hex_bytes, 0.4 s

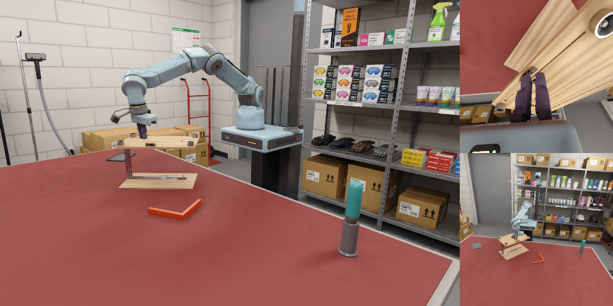R -332 230 1117, 5 99 12, -80 -4 60, 7. Base. Camera 450, 0 26 97, 100 -1 0

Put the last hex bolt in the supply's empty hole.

7EA7BA7BF6FB6C3203E30800800800
